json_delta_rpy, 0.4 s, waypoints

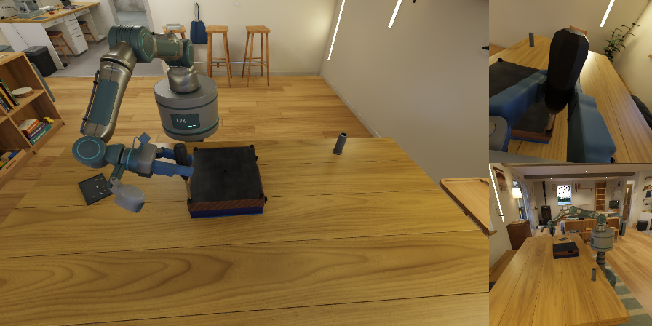R 741 108 1012, 0 95 -30, 100 0 -2, 31. Base. Camera 1224 226 1467, -74 7 -67, 7 100 2

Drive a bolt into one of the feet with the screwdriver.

{"arm": {"position": {"x": 2.0, "y": -0.1, "z": -2.0}, "rotation": {"roll": -0.5, "pitch": 0.0, "yaw": 0.0}, "grip": 0.00}, "base": {"forward": -0.1, "left": -0.1, "turn_left": 0.0}}
